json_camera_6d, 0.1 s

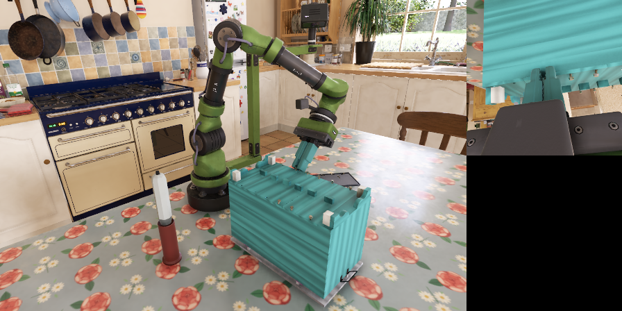R 171 26 717, -45 89 -9, 66 26 -70, 6. Camera 500, -5 -92 -39
{"arm": {"position": [0.171, 0.026, 0.717], "rotation": [0.603, 0.370, 0.707, 0.662, 0.263, -0.702], "gripper": 0.006}}

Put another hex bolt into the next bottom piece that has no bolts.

{"arm": {"position": [0.171, 0.026, 0.717], "rotation": [0.602, 0.370, 0.707, 0.663, 0.261, -0.701], "gripper": 0.020}}
